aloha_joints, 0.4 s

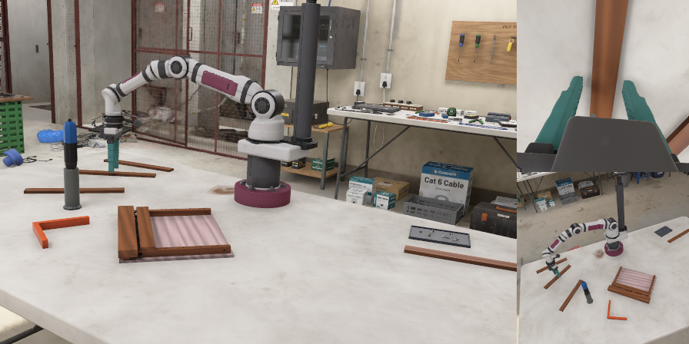R joints 79 67 51 -20 73 -43, 105 -538 29, 0 0 -100, -83 -55 0, 46. Camera 1323 849 468, -81 -53 -24, -56 83 5
[1.379, 1.173, 0.892, -0.341, 1.270, -0.748, 0.57]

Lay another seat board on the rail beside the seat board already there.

[1.379, 1.196, 0.886, -0.334, 1.248, -0.741, 0.57]
